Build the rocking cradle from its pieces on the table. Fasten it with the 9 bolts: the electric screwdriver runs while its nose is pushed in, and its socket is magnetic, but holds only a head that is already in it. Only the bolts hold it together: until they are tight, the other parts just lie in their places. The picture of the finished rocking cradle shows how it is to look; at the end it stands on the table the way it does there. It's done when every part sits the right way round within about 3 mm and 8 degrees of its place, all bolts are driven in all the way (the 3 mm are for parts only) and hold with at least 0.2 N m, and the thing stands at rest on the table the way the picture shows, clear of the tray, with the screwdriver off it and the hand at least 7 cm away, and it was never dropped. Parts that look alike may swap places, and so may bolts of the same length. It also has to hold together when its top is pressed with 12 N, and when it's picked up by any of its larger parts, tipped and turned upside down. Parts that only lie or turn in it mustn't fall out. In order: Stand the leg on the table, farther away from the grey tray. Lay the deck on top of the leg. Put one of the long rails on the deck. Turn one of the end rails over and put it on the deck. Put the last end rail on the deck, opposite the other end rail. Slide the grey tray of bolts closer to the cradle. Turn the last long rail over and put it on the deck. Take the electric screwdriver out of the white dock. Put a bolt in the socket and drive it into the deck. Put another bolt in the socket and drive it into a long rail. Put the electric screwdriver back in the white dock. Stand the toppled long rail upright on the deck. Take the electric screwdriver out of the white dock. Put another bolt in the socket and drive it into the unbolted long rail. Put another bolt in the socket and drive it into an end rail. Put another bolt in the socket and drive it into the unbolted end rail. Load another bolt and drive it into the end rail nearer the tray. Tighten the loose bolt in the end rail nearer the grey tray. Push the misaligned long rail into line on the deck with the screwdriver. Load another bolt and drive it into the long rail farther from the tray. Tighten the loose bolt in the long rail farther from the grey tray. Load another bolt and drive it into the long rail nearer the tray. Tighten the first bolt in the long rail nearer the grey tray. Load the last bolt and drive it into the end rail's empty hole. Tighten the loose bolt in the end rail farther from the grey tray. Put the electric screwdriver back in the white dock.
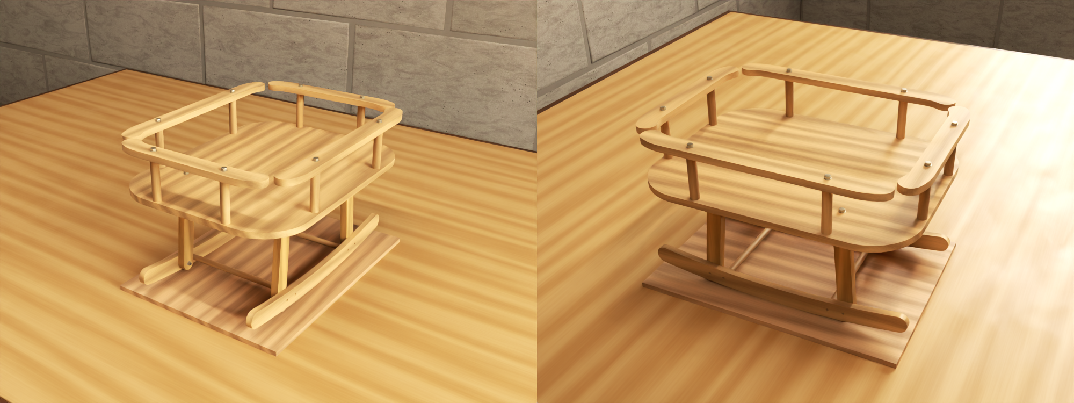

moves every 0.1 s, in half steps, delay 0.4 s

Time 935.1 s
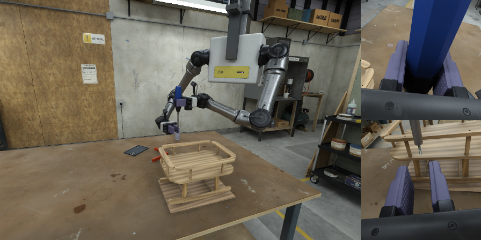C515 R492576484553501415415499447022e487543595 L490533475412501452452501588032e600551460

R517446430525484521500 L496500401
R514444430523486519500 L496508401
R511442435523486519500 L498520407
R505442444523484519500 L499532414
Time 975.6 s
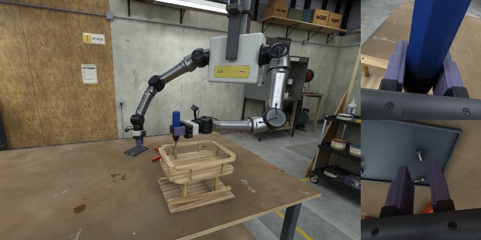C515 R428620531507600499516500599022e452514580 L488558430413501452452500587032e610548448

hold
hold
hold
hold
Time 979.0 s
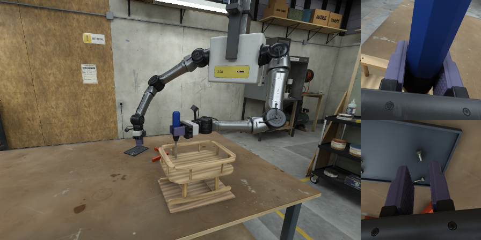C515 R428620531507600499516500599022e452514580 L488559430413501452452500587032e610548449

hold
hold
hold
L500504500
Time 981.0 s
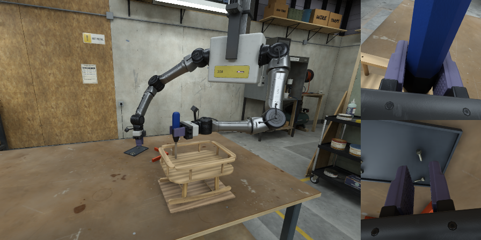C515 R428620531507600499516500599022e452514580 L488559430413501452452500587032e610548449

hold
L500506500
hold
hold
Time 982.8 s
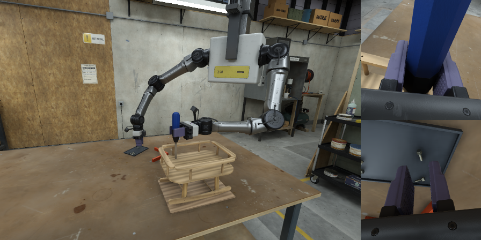C515 R427620531507600499516500599022e452514580 L488560430413502452452501587032e610551452

R499500501 L500506500
hold
hold
hold
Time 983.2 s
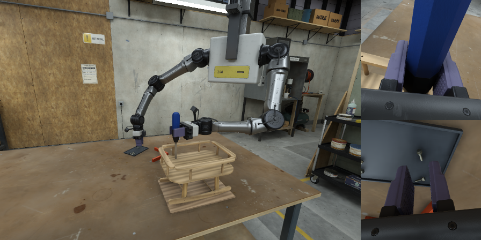C515 R428620531507600499516500599022e452514580 L488560430413501452452501588032e610551452

hold
hold
hold
hold
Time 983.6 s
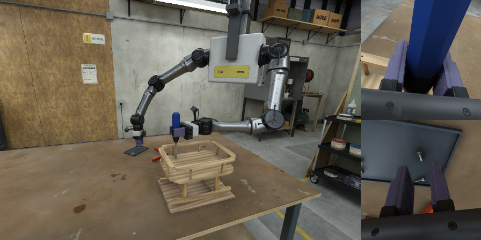C515 R427620531507600499516500599022e452514580 L488560430412501452452501588032e610551453

hold
hold
hold
hold
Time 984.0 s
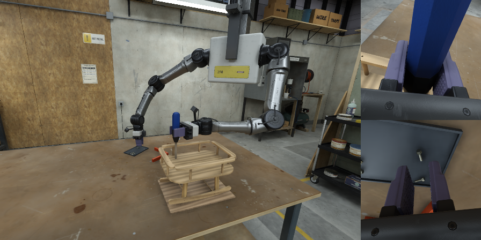C515 R428620531507600499516500599022e452514580 L488560430412501452452501588032e610551453

hold
hold
hold
hold
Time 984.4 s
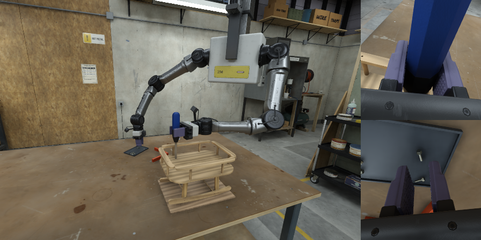C515 R427620531507600499516500599022e452514580 L488560430413501452452501588032e610551452

hold
hold
hold
hold
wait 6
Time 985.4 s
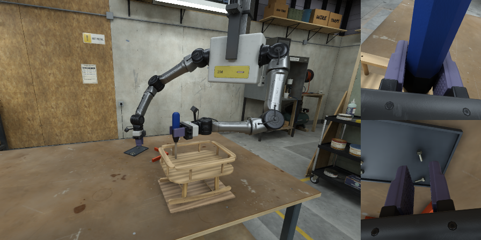C515 R427620531507600499516500599022e452514580 L488560430412501452452501588032e610551452

hold
hold
hold
hold
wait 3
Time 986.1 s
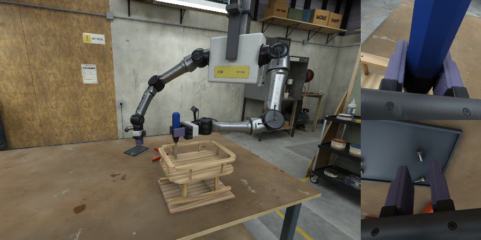C515 R427620531507600499516500599022e452514580 L488560430413501452452501588032e610551452

hold
hold
hold
hold
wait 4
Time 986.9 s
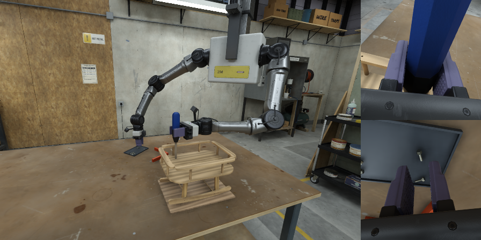C515 R427620531507600499516500599022e452514580 L488560430412501452452501588032e610551453

hold
hold
hold
hold
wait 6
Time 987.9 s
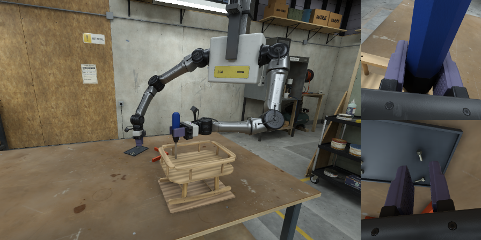C515 R427620531507600499516500599022e452514580 L488560430412501452452501588032e610551452

hold
hold
hold
hold
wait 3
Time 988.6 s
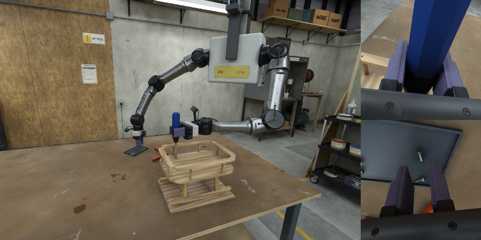C515 R427620531507600499516500599022e452514580 L488560430412501452452501588032e610551452

hold
hold
L500504500
hold
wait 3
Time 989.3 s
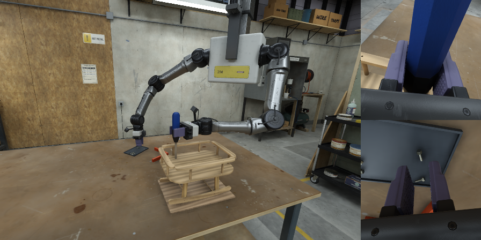C515 R427620531507600499516500599022e452514580 L488560430412501452452501588032e610551453

hold
hold
L500506500
hold
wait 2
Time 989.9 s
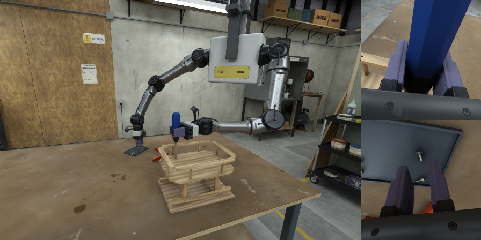C515 R428620531507600499516500599022e452514580 L488560430412501452452501588032e610551452

R500500500500500500497
R503508500500498500496 L500482500500496503500
R507520502500494500508 L499446499500490503500
R508526503500494500500 L499434499500490503500
R506522503500496500497 L497446497
R501516501 L500458497
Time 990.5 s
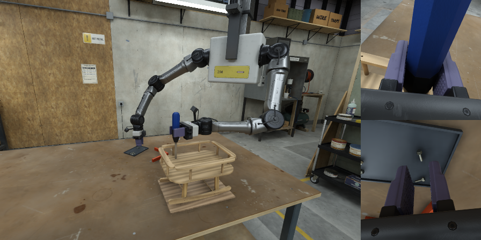C515 R427620531507600499516500599022e452514580 L488560430412502452452501588032e610551452

R501514501 L500456500
R501510499500500500508 L500458500
R499504499500500500508 L500466497
R499500499500500500508 L500480500
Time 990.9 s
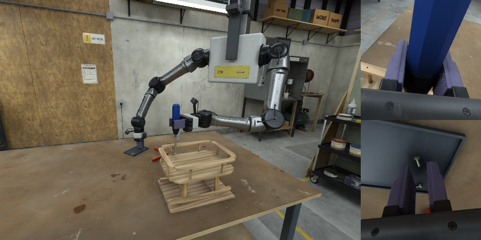C515 R429625532507600499512500599018e453518579 L488549430415501447447500585032e609550451

hold
R500500500500500500497 L500498500
hold
R500500500500500500497
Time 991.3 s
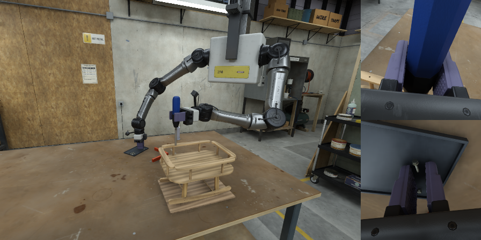C515 R429627532507600499512500599015e454519578 L488541430415501447447500585032e608548447

hold
R500500500500500500497
hold
hold
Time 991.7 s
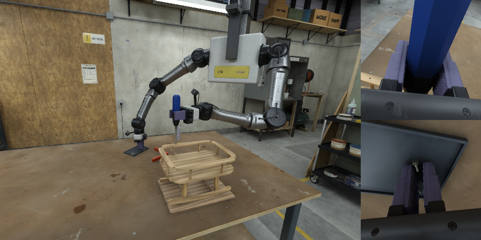C515 R429627532507600499512500599010e454519578 L488540430415501447447500585032e608547447

hold
hold
R499500499500500500508
hold
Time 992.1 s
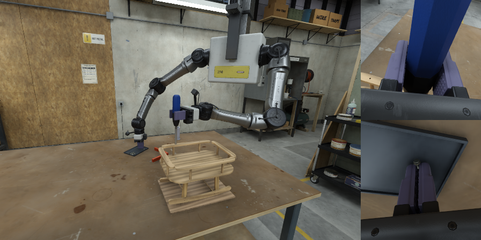C515 R429627532507600499512500599002e454519578 L488540430415501447447500585032e608547447

hold
R500500500
hold
hold
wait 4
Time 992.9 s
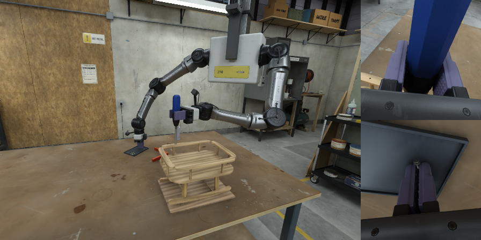C515 R429627532507600499512500599002e454519578 L488540430415501447447500585032e608547447

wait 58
R500496500 L500494503
R500480500 L501478513
R500464500500504500500 L502462528500502500500
R500458497496520496500 L498454557
R506458492492538491500 L497456579499502499500
R518462487491554487500 L500464595500504500500
R526466481491562484500 L504474599
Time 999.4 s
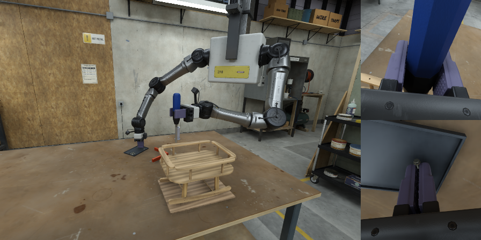C515 R429624532507600499512500599002e453518579 L489537432415501447447500585032e608547447

R531472477491564481500e496478517 L504486599500502500500
R532474476491566478500 L500496603500504500500
R532474473492566477500 L502508599
R537478472494564473500 L505520588500502500500
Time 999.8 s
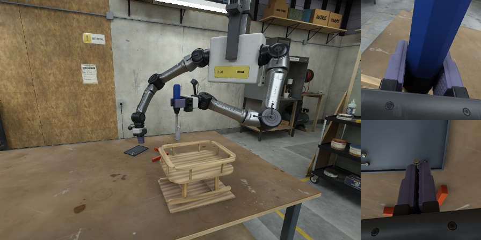C515 R432615530512599491543503590002e451512584 L489529449414501449449500586032e605548450

R539480469496562472500 L504528564500502500500
R539480469497562470500 L500528538
R539480469497562467500 L498518515500502500500
R541480471499560466500
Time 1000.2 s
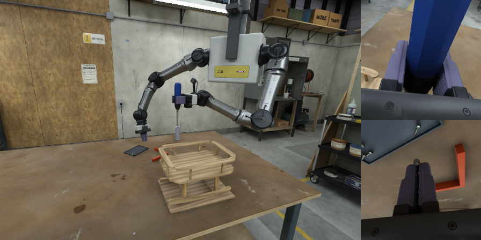C515 R439610524520595477580498559002e451508588 L489530471413501451451500587032e602552462

R544482468502558463500
R544484468502558460500
R544484468503556459500e501504501
R544484468505554458500 L500498500
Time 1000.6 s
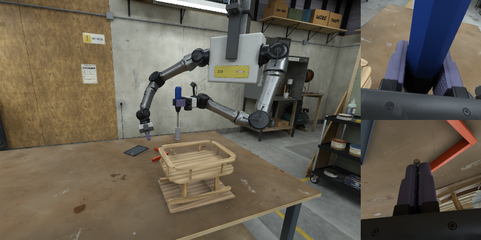C515 R448605518528589464596477517002e451507590 L490534478412501452452500588032e603555469

R542484466506552456500
R544482465505552455500
R544482468506550454500
R542482466508548449500
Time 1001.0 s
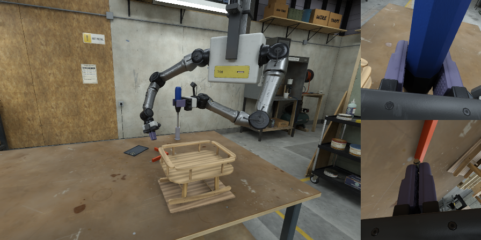C515 R457602511534581452584451477002e452508591 L490535478412501452452500588032e603555468

R542484466509544448500
R542484466509544448500
R541482468511542447500
R541480468509540445500e509518495
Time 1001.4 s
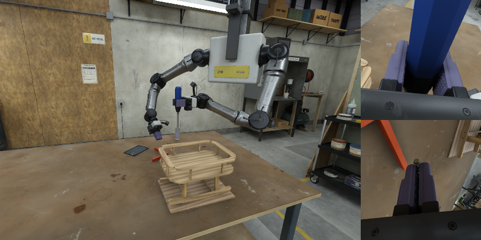C515 R465598505539572442553431451002e453510591 L490534478412501452452500588032e602555468

R538478468511538444500
R540476466512534442500e517524498
R540474466512532440500e528536504
R540476466512530440500e535542509
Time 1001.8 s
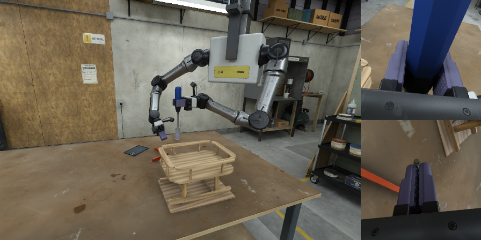C515 R476594497545558432498425434002e456515591 L490534478412501452452500588032e602555468

R540476466514528438500e538546506
R537474466514526438500e541544503
R531468466514524438500e537538502
R527466470514520441500e533532500
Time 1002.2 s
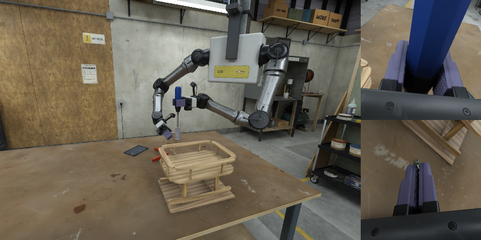C515 R484589489549544424450443435002e459520590 L490534478412501452452500588032e603555468

R519470480512514454500e527524503
R513476488508508468500
R506486495504504483500
hold
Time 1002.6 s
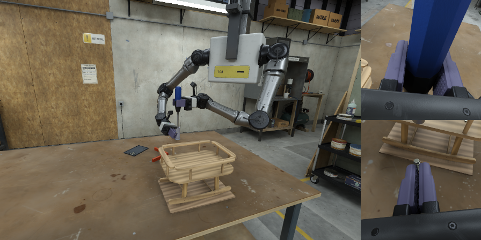C515 R492583482551529419420480443002e467529591 L490534478412501452452500588032e602555468

hold
hold
hold
hold
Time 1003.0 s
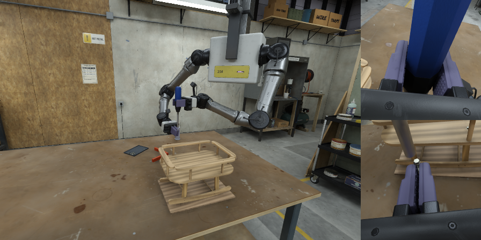C515 R494579480552522417415500447002e470532591 L490534478412501452452500588032e603555468

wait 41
R500496500499500499500
R501490504496500496500
R503486506494500497500
R503484506496500498500
R500484500
R499486499
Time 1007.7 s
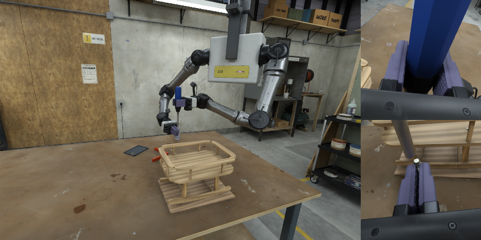C515 R494578480552521417415500447002e471532591 L490534478412501452452500588032e603555468

R499486499
R501486499499500499500
R501488499499500499508
R500492500
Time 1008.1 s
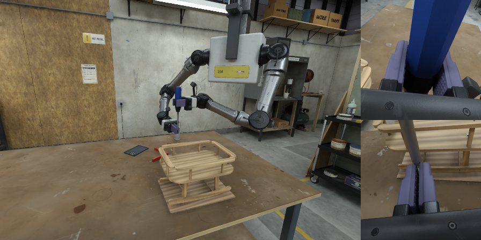C515 R494575481552519417415499447002e471532593 L490534478412501452452501588032e603555468

R500494500493500495500e521518505
R500494497485500492500e549540506
R502496496481500488500e565550503
R502496496479500486500
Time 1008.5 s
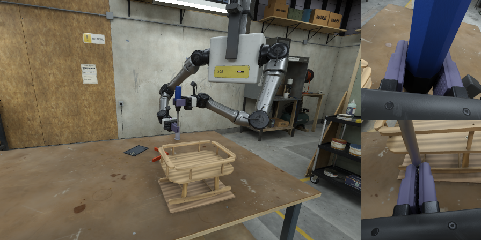C515 R494574481552519417415500447002e470531593 L490534478412501452452501588032e602555468

R500496494482500489500e551540494
hold
R501498499
R501502499
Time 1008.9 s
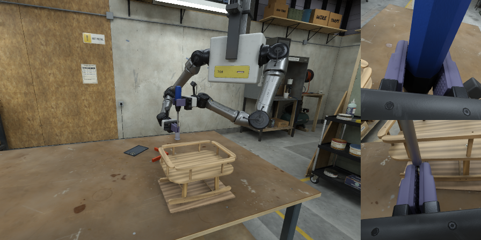C515 R494573480552508415415500447003e478537594 L490534478412501452452501588032e602555468

R501504499
hold
hold
hold
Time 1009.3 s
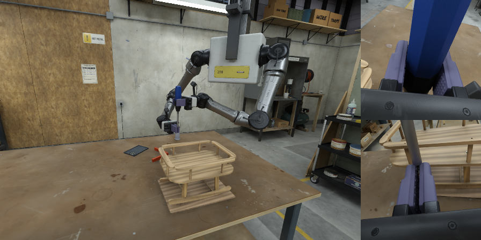C515 R494574480552501415415500448003e485542593 L490534478413501452452501587032e602555468

hold
hold
hold
hold
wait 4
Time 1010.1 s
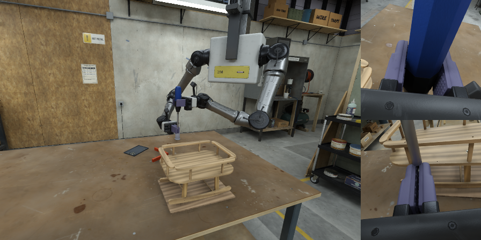C515 R495574480553501415415500447002e485542593 L490534478412501452452501588032e602555468

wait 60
R500500500
R500504500499500499520
R500504500
hold
hold
hold
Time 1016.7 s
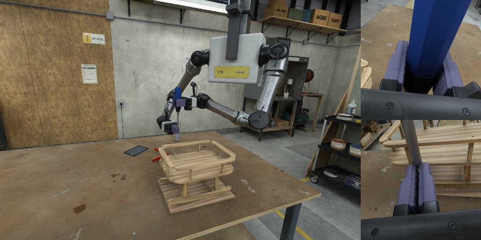C515 R495574480553501415415500447002e485543593 L490534478412501452452501588032e602555468

hold
hold
R494502508
R491502519
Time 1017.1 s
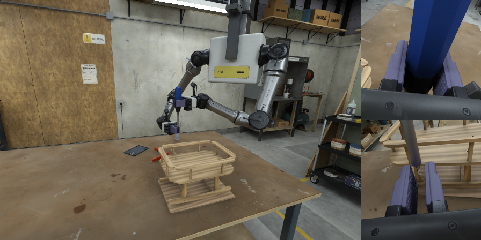C515 R495575480553500415415500447014e486543593 L490535478412501452452501588032e603555468

R488502525
R488504522
R491504514 L499490490
L498476477
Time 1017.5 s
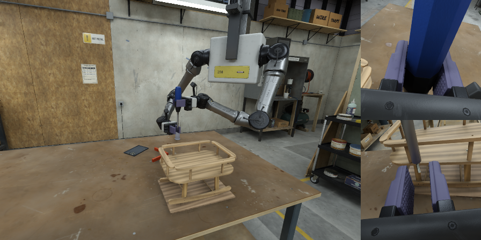C515 R494575481553500415415500447022e486543593 L490534478412501452452500588032e602555468

R500492497 L493470454
R502478493 L490474430
R508466482 L491480413
R517456468 L492488409
